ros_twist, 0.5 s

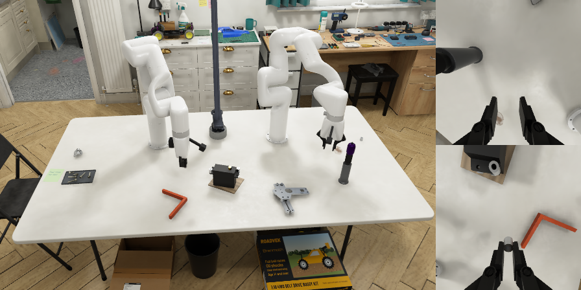R 430 -183 913, 0 -1 -100, 99 -16 0, 14. L 349 517 906, 0 0 -100, -44 -90 0, 35. Camera 1769 -91 1938, -82 4 -58, 6 100 -2

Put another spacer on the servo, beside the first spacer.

right_twist: {linear: {x: -0.060, y: 0.200, z: -0.006}, angular: {x: 0.00, y: 0.01, z: -0.22}}
right_gripper: {position: 0.006}
left_twist: {linear: {x: -0.122, y: 0.181, z: -0.032}, angular: {x: 0.00, y: -0.01, z: 0.56}}
left_gripper: {position: 0.035}
